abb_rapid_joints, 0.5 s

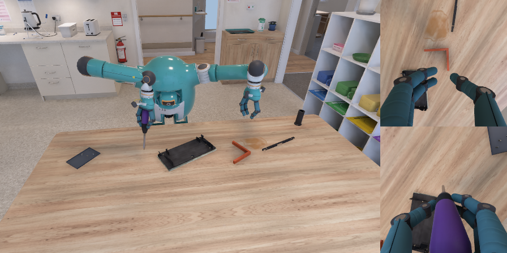R joints 140 64 -94 116 102 -86 -142, 469 -135 970, 18 -15 -97, -76 -65 -4, 24, tips 0 -20 144, 12 22 146, -12 21 146. L joints 105 85 -53 87 -81 111 55, 522 379 1022, 0 0 -100, 91 41 0, 24, tips 0 21 145, 12 -20 147, -12 -20 147. Torso joints 383. Base. Camera 1442 -44 1586, -83 12 -55, 14 99 0
T_ROB_R: MoveAbsJ [139.5,63.8,-93.8,115.8,102.2,-86.2,-141.9], vmax, fine, tool0;
T_ROB_R: g_MoveTo 24.0;
T_ROB_R: Set_thumb [0.0,-19.7,143.6];
T_ROB_R: Set_index [11.5,22.1,145.7];
T_ROB_R: Set_middle [-11.5,20.7,146.1];
T_ROB_L: MoveAbsJ [105.4,84.8,-52.6,87.2,-80.7,110.8,54.5], vmax, fine, tool0;
T_ROB_L: g_MoveTo 23.8;
T_ROB_L: Set_thumb [0.0,20.9,145.3];
T_ROB_L: Set_index [11.5,-20.0,146.5];
T_ROB_L: Set_middle [-11.5,-19.8,146.7];
Set_torso [383.4];
Set_base [0.0,0.0,0.0];

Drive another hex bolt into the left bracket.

T_ROB_R: MoveAbsJ [133.2,48.9,-88.6,94.8,109.8,-85.9,-165.6], vmax, fine, tool0;
T_ROB_R: g_MoveTo 9.2;
T_ROB_R: Set_thumb [0.0,7.0,129.8];
T_ROB_R: Set_index [11.5,-2.0,135.7];
T_ROB_R: Set_middle [-11.5,-1.2,137.2];
T_ROB_L: MoveAbsJ [105.2,84.8,-52.7,87.3,-80.7,110.5,54.5], vmax, fine, tool0;
T_ROB_L: g_MoveTo 24.0;
T_ROB_L: Set_thumb [0.0,21.6,145.4];
T_ROB_L: Set_index [11.5,-20.1,146.5];
T_ROB_L: Set_middle [-11.5,-20.6,146.8];
Set_torso [385.1];
Set_base [0.0,-0.1,0.0];
